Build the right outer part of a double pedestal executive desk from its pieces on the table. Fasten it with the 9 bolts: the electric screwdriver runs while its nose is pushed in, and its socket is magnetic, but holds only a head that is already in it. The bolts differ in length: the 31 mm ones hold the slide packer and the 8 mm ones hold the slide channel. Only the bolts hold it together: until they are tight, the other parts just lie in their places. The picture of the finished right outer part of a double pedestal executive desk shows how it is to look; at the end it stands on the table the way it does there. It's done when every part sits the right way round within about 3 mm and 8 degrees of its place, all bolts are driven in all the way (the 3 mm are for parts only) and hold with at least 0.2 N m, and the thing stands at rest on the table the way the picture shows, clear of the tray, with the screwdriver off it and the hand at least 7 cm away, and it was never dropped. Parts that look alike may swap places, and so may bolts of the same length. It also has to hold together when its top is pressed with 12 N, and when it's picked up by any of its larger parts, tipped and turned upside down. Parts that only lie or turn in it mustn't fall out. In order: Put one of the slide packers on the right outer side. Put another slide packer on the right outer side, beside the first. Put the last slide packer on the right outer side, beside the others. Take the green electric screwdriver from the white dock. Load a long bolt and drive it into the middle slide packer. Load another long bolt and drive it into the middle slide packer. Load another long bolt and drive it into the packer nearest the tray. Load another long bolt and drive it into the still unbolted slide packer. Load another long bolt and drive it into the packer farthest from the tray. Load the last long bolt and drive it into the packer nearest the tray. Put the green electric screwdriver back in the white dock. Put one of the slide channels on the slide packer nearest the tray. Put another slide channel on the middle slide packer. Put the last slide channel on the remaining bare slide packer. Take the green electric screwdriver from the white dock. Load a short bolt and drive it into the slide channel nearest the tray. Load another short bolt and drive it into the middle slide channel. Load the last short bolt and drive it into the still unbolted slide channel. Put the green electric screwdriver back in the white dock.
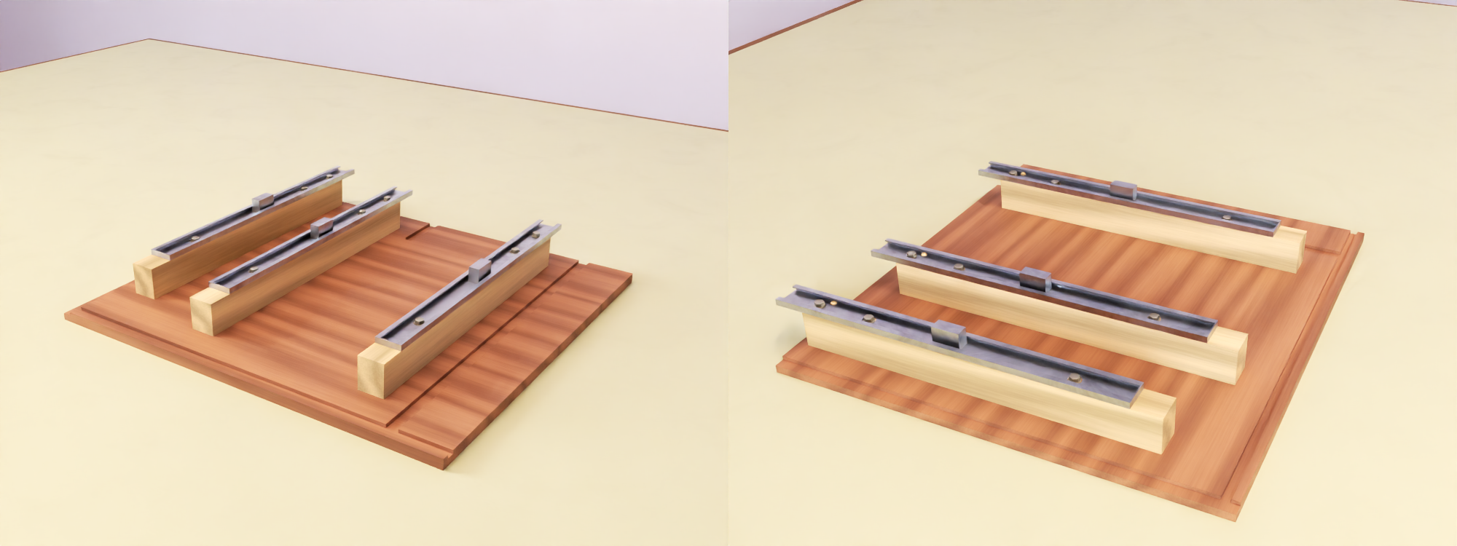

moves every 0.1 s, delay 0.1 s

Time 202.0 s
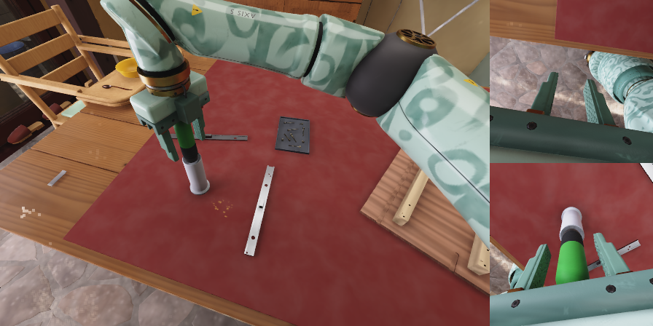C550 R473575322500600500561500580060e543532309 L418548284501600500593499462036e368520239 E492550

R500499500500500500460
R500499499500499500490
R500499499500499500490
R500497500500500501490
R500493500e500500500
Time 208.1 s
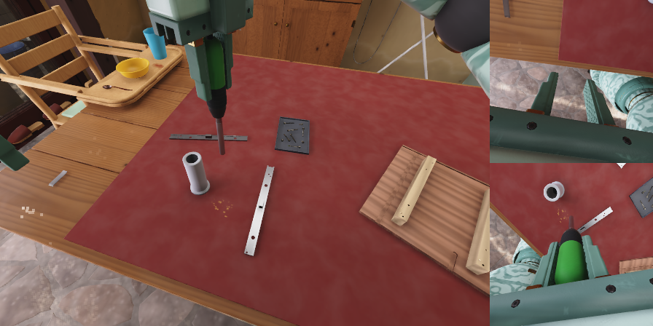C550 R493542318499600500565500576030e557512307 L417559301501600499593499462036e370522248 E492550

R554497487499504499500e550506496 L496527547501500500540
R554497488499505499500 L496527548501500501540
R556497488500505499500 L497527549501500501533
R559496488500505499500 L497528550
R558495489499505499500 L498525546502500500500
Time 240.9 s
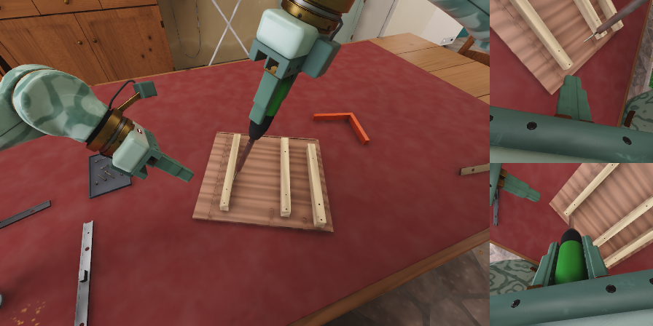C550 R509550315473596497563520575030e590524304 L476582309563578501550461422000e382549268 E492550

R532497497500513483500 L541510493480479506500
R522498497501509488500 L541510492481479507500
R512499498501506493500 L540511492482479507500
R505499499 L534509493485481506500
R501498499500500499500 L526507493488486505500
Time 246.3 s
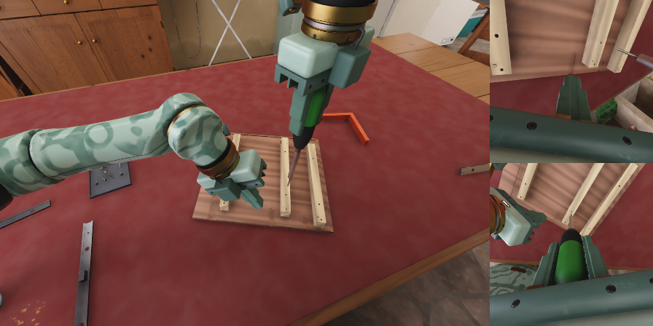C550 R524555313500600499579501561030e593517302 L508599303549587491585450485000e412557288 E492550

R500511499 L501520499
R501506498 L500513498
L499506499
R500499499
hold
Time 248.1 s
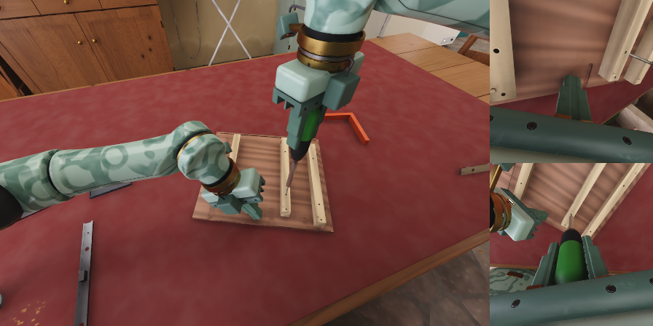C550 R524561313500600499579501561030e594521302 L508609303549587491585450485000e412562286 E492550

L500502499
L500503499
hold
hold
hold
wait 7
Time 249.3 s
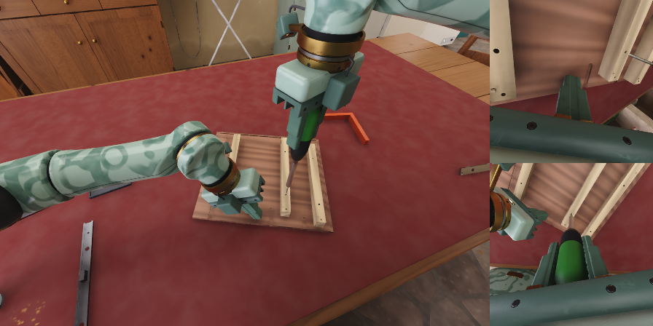C550 R524561313500600499579501561030e594521302 L508609303549587491585450485000e412562286 E492550

hold
hold
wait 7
R500500500
hold
R500501500
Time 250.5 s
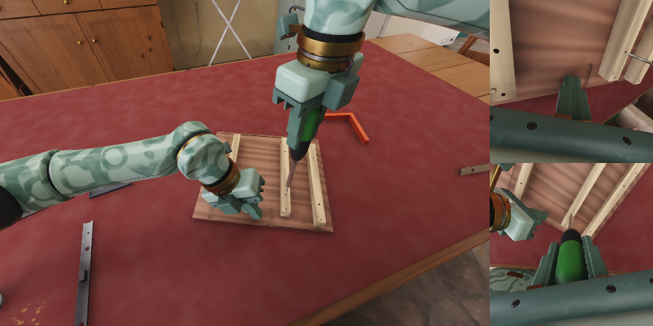C550 R524562313500600499579501561030e594521302 L508609303549587491585450485000e412562286 E492550

R500503500
R500504499500500499500
R501504499
R500504499
R500504500
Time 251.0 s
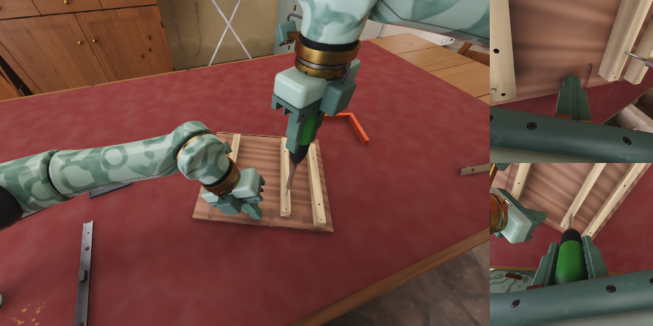C550 R524564313501600499579500561030e594522303 L508609303549587491585450485000e412562286 E492550

R500503500
R500503500
R500504499
R500505499
R500505500
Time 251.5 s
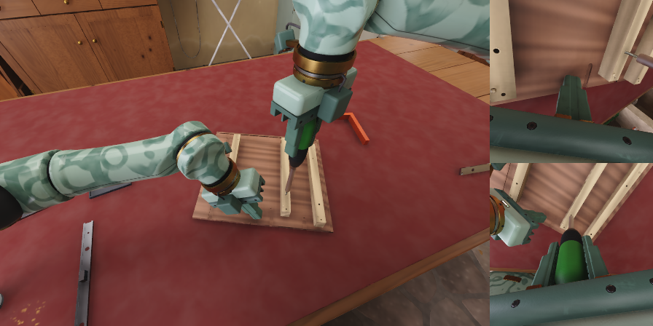C550 R524567313501600499580500561030e594524303 L508609303549587491585450485000e412562286 E492550

R500504500
R500504499
R500504499e500507501
R500503499
R500499500
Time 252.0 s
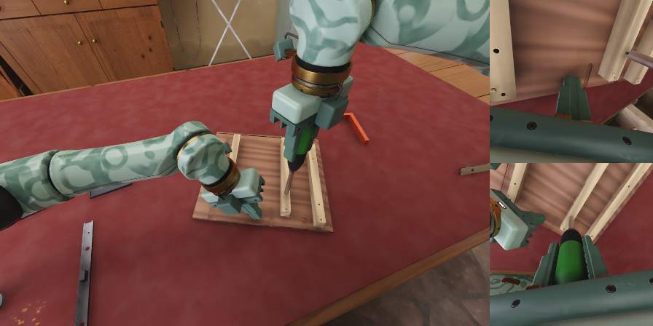C550 R524569313500600499580500561030e594527303 L508609303549587491585450485000e412563286 E492550

hold
hold
hold
hold
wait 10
R500501499
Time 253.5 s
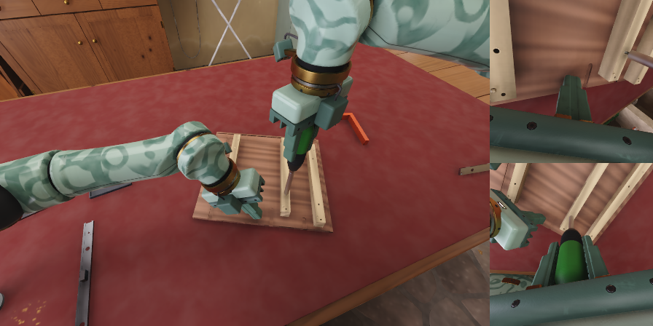C550 R524569314501600499579500561030e594527303 L508609303549587491585450485000e412563286 E492550

R500503499
R501505500
R501504500
hold
R500503499
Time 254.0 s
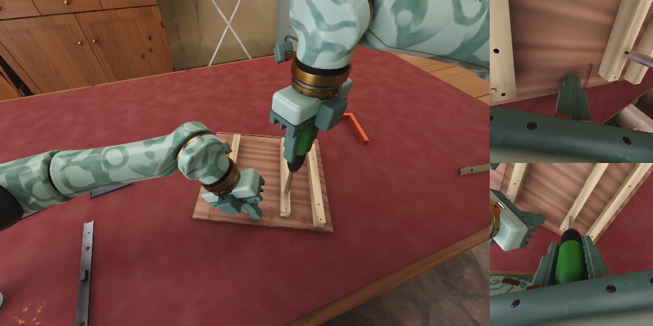C550 R524570314500600499579500561030e594528304 L508609303549587491585450485000e412563286 E492550

R500504500
hold
hold
R500504499
hold
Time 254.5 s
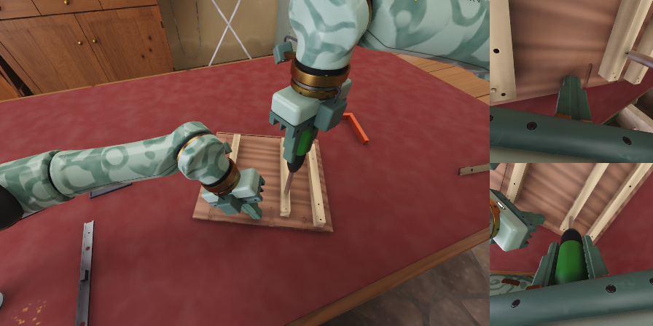C550 R524570314501600499579500561030e594528304 L508609303549587491585450485000e412563286 E492550

hold
R501504500
hold
hold
hold
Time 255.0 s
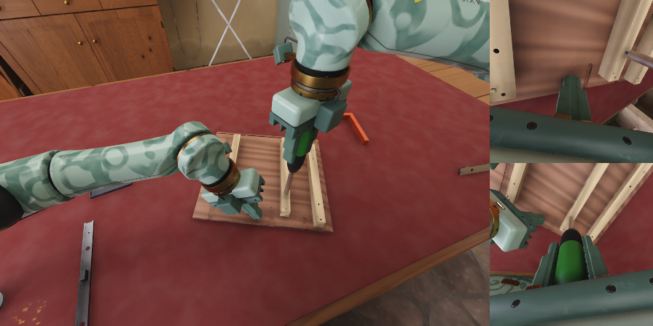C550 R524571314500600499579500561030e594528304 L508609303549587491585450485000e412563286 E492550

R500504500
hold
hold
R501504500
hold
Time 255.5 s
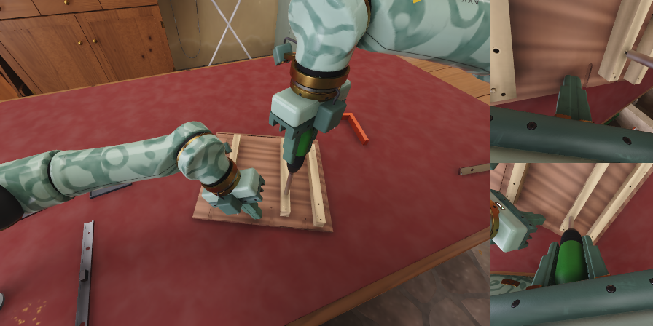C550 R524571314501600499579500561030e594528304 L508609303549587491585450485000e412563286 E492550

hold
R500504499
hold
hold
R501504500
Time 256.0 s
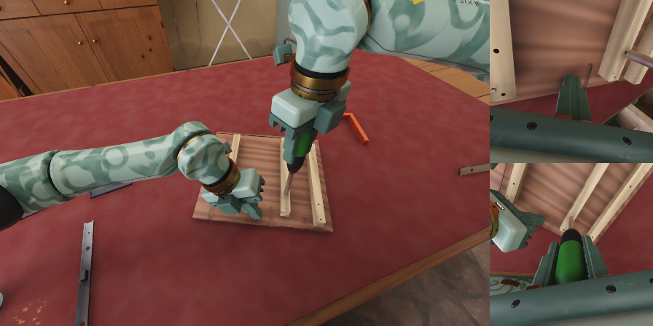C550 R524571314501600500579500561030e594528304 L508609303549587491585450485000e412563286 E492550

hold
R500504500
hold
hold
R501504500
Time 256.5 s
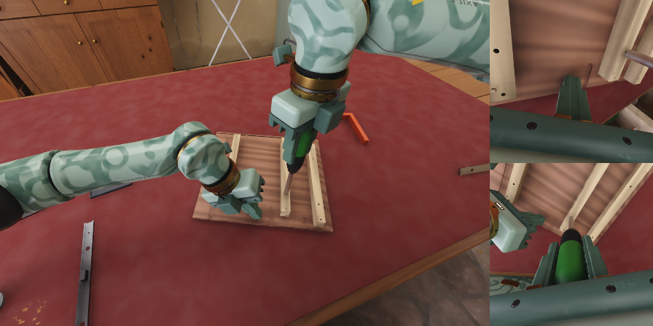C550 R524571314501600499579500561030e594528304 L508609303549587492585450485000e412563286 E492550

hold
hold
R500505499 L500504499
hold
R500504500 L500503499
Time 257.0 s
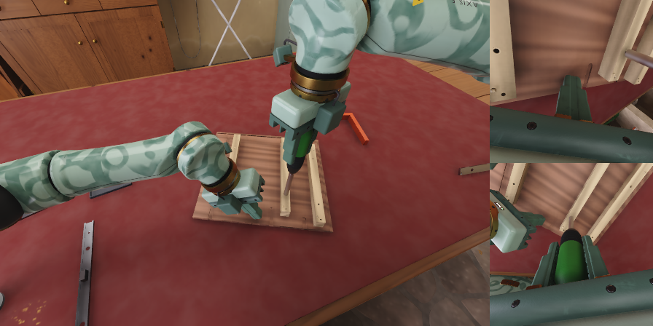C550 R524572314501600499579500561030e594528304 L508609303549587492585450485000e412563286 E492550

hold
hold
hold
hold
R501504500
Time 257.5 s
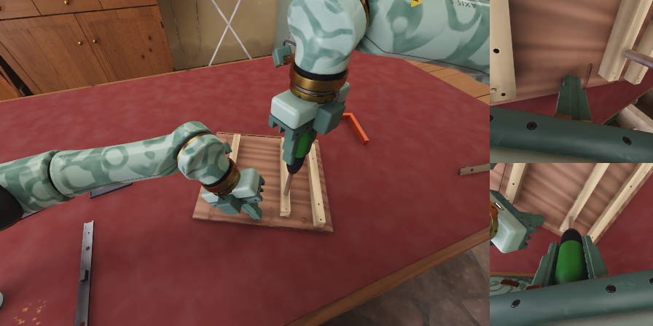C550 R524572314501600499579500561030e594528304 L508609303549587492585450485000e412563286 E492550

hold
hold
R500505499 L500504499
hold
R500504500 L500503499
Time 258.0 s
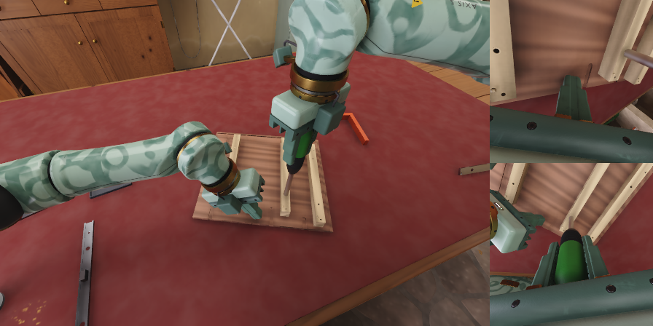C550 R524572314501600499579500561030e594528304 L508609303549587492585450485000e412563286 E492550

hold
hold
hold
R501504500
L500504499
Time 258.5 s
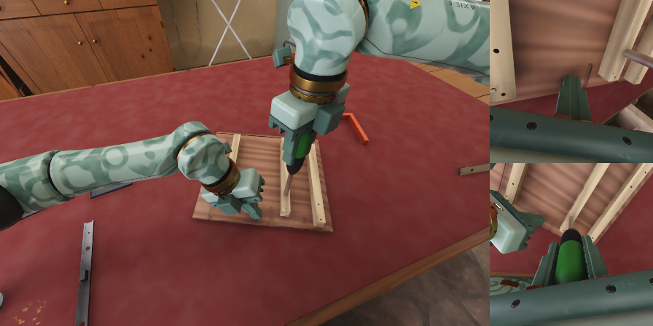C550 R524572314501600499579500561030e594528304 L508609303549587492585450485000e412563286 E492550

hold
R500504499
L500503499
hold
R501504500
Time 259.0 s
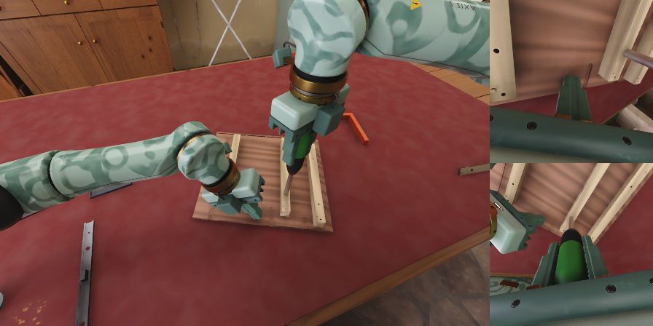C550 R524572314501600500579500561030e594529304 L508609303549587491585450485000e412563286 E492550

Re503484496
hold
L500504499
hold
hold
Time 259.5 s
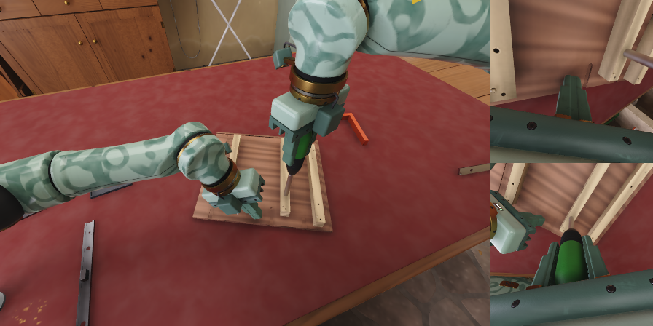C550 R524572314500600500579500561030e595524303 L508610303549587492585450485000e412563286 E492550

hold
L500503499
hold
hold
hold
hold
L500504499
hold
L500503499
hold
L500504499
hold
L500503499
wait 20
R500503500
R500501500
R500499499
R500496499
R500493499
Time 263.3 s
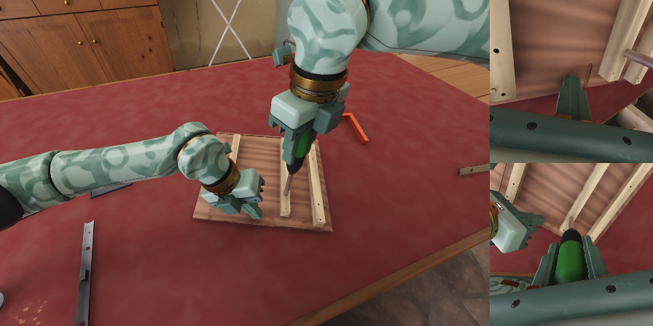C550 R524571314501600500579500561030e594524303 L508610303549587491585450485000e412563286 E492550

R501488499
R501482499
R500480500 L500500499
R499477500 L501496499
R499477499 L501488499
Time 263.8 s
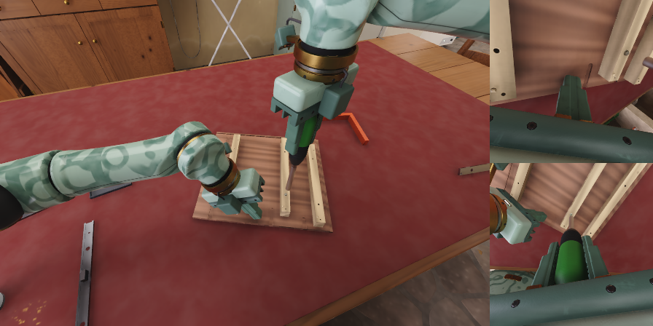C550 R524564313501600499579500561030e594520302 L508609303549587491585450485000e412563286 E492550

R500478499 L500479499
R500484499 L497476500499498500500
R500490499 L495476502498497501514
R500495500 L488480505496493503511
L478485509494487504500
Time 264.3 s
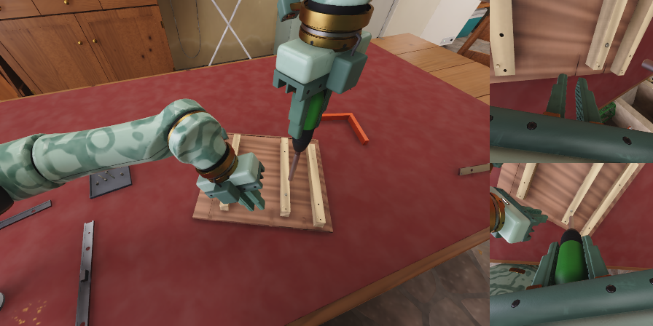C550 R524556313501600499579500561030e593514301 L507599303548587491586451489014e411557287 E492550

R500499499 L469492513491481506500
L462499516489477507500
L459502517489475508500
L458502517489474508500
L456501517489472509500
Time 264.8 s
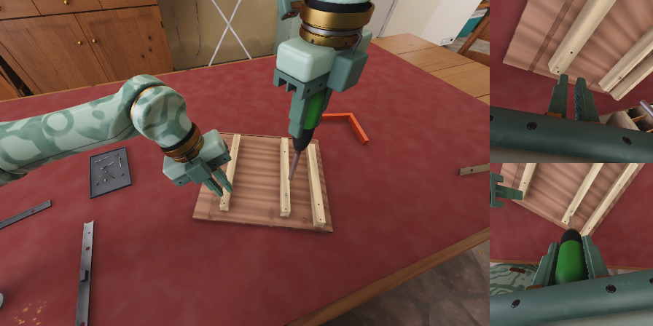C550 R524555313501600499579500561030e593514300 L488596311541591493587463532011e402553284 E492550

L455501518489471509500
L455502518490471509500
L456502518491472508500
L457502517492473508500
L457502517493472508500
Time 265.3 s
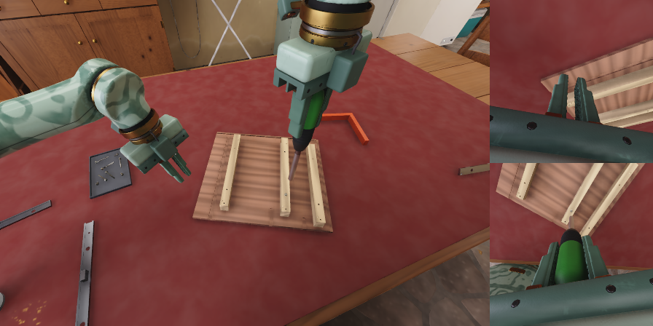C550 R524555313501600499579500561030e593514301 L464597322530595495560485578011e393549279 E492550

L459502516494472508500
L457502517494472508500
L457502516495472507500
L457502516496472507500
L457502516496471508500
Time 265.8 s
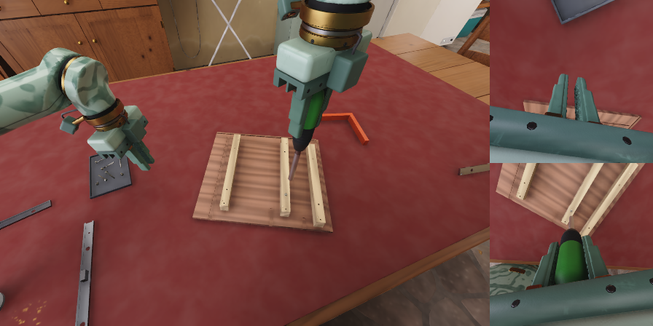C550 R524555313501600499579500561030e593514300 L441598331519598497513501599011e388546275 E492550

L458502517497471508500
L458502518498471507500
L457502518498471507500
L458502518499472507500
L460503517500473506500
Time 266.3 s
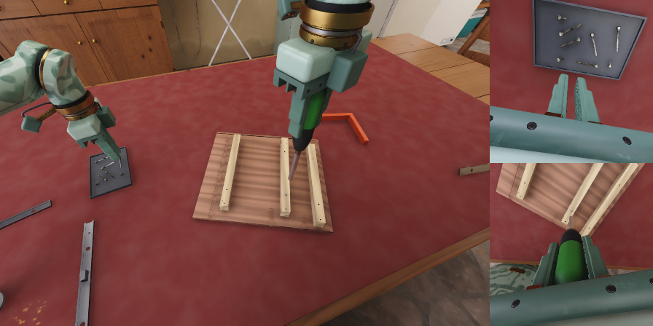C550 R524555313501600499579500561030e593514301 L418600341508600498459505591011e387544274 E492550

L465506514500476506500
L472510511500480505500
L482514508500487503500
L492517505501494502500
L498515502501498501500
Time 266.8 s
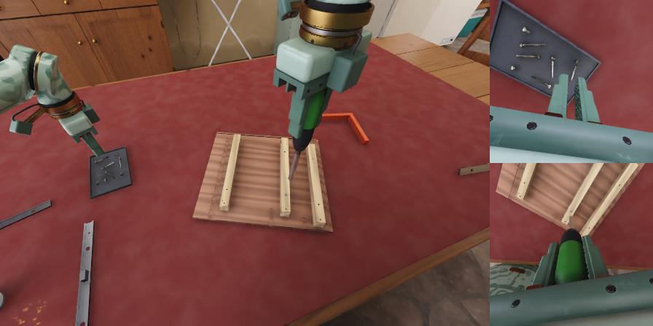C550 R524555313501600499579500561030e593514300 L403605347501600499429501571011e389545276 E492550

L499510499
L500504499
hold
hold
hold
hold
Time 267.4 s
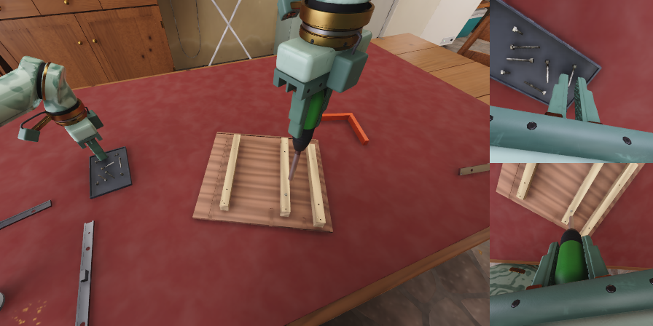C550 R524556313501600499579500561030e593514301 L402609347500600500429500570011e390548276 E492550

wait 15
L499500498500501500500
L498502497500503500500
L498504496500503500500
L498506497500503501500
L499506498
L501505499
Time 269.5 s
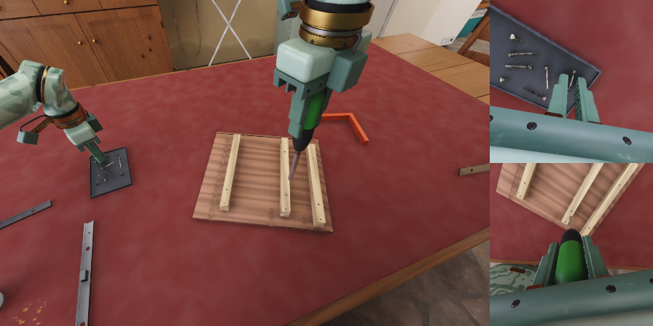C550 R524556313501600499579500561030e593514301 L401611346499600499432500573011e389549275 E492550

hold
hold
L500502500500500499489
hold
L500502499500500500500
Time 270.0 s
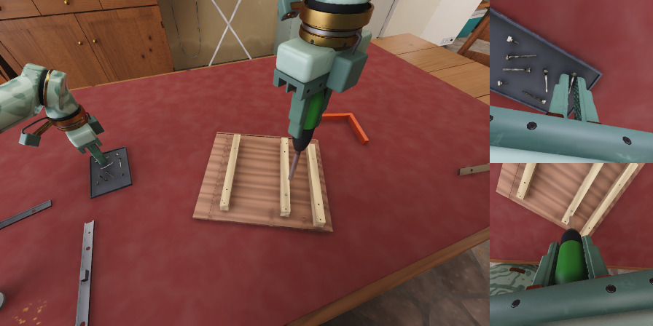C550 R524556313501600499579500561030e593514301 L401612346500600500432500574001e389549275 E492550

hold
hold
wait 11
R499499500500501501500 L500501499
R495498500500503503500 L500500499
R490497500499505506500 L500496499
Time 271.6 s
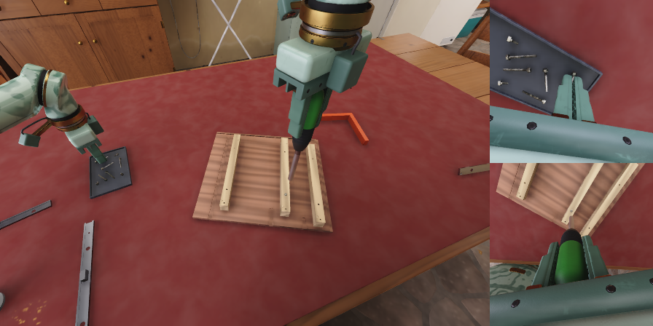C550 R523556313500600499580500560030e593514301 L401612346500600500432500574002e389549275 E492550

R481496501497509510500 L501487499
R473494503496513515500 L501478500
R467492504495517519500 L502471499500503500500
R464491504493519521500 L504469497500507499500
R462490503491519522500 L506475495500512497500
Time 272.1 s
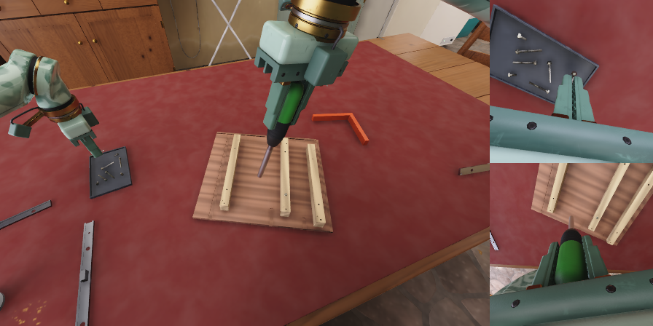C550 R512553315478597496588522543030e592522303 L402604346500600500434500575002e388545275 E492550

R462490504490517521500 L508483494501518496500
R465492504489515519500 L513490492502524495500
R468495503490513517500 L515495491503528494500
R472500501492510513500 L517497490503531493500
R475506499495507509500 L517497489504531493500
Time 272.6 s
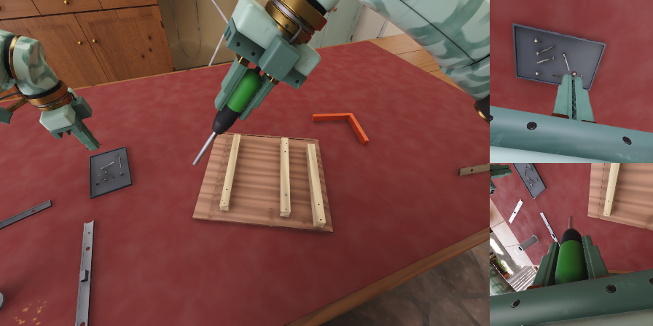C550 R493550317444582491582557509030e587537307 L408596343507600502465501594002e384541272 E492550

R481511498497504505500 L517497490505530494500
R487512497499501502500 L516497490505529494500
R492509498 L515497491506529495500
R495505498 L515498491507528495500
L515497490508528494500
